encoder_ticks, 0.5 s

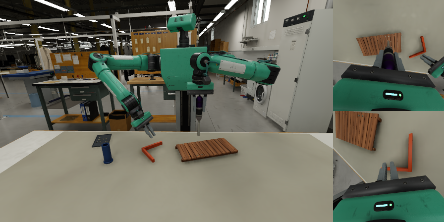R joints 97 40 -127 102 -63 33 -7, 556 -129 97, -1 51 -86, 73 -59 -36, 10. L joints 82 30 -74 96 84 -102 70, 604 120 271, 0 1 -100, 10 -99 -1, 29. Torso joints 649. Base. Camera 1316 118 515, -92 -20 -33, -19 98 -4
3157,2507,602,3213,1330,2429,1971,10,2981,2393,1203,3139,3004,884,2843,29,649,0,0,2048

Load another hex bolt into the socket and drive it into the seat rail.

3130,2663,645,3269,1131,2564,2496,10,3005,2395,1182,3137,3024,894,2846,0,664,0,0,2048
